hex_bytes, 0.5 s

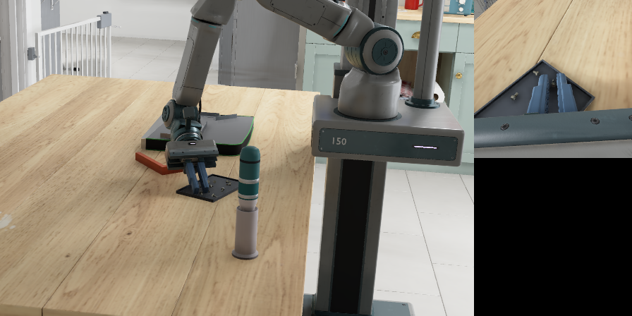R -54 563 1618, 26 49 -83, -96 1 -29, 10. Base. Camera 581, 1 29 96, 100 -4 0

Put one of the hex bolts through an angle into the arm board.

7E980281E8038087FDFF8800800800
